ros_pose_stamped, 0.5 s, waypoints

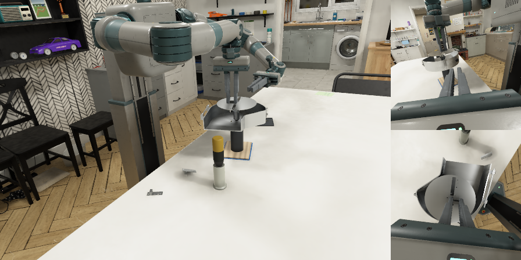R 482 -34 229, 0 0 -100, -96 -28 0, 17. L 458 220 200, -17 -97 -15, -98 17 0, 10. Base. Camera 925 -927 563, -52 74 -42, 83 55 -8
right_pose: {position: {x: 0.4815, y: -0.0342, z: 0.2286}, orientation: {x: -0.799, y: 0.601, z: 0.003, w: 0.000}}
right_gripper: {position: 0.0174}
left_pose: {position: {x: 0.4582, y: 0.2196, z: 0.2003}, orientation: {x: 0.489, y: -0.580, z: 0.418, w: 0.500}}
left_gripper: {position: 0.0101}
base: {forward: 0.0000, left: 0.0000, turn_left: 0.000}

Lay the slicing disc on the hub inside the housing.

right_pose: {position: {x: 0.4812, y: -0.0312, z: 0.2190}, orientation: {x: -0.803, y: 0.595, z: 0.003, w: 0.002}}
right_gripper: {position: 0.0000}
left_pose: {position: {x: 0.4580, y: 0.2187, z: 0.2007}, orientation: {x: 0.489, y: -0.580, z: 0.418, w: 0.499}}
